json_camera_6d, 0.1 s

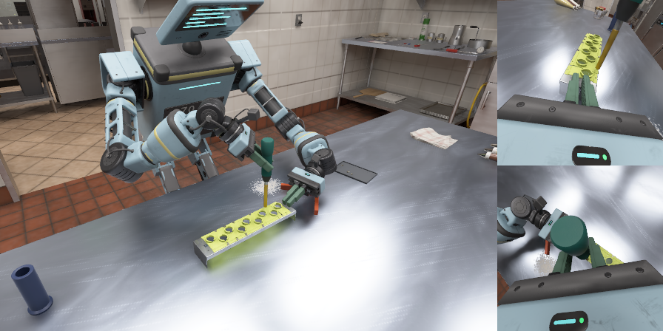R 54 -5 828, 72 62 30, -6 50 -87, 29. L 121 109 913, -66 59 -46, -72 -34 60, 7. Base. Camera 601, 0 -87 -49
{"right": {"position": [0.054, -0.005, 0.828], "rotation": [0.686, -0.608, -0.398, -0.063, 0.496, -0.866], "gripper": 0.029}, "left": {"position": [0.121, 0.109, 0.913], "rotation": [-0.198, -0.734, -0.650, -0.723, -0.338, 0.602], "gripper": 0.007}, "base": [0.000, 0.000, 0.000]}

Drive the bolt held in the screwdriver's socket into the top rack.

{"right": {"position": [0.054, -0.005, 0.829], "rotation": [0.686, -0.611, -0.396, -0.063, 0.492, -0.868], "gripper": 0.000}, "left": {"position": [0.121, 0.113, 0.916], "rotation": [-0.203, -0.726, -0.657, -0.723, -0.341, 0.600], "gripper": 0.009}, "base": [0.000, 0.000, 0.000]}
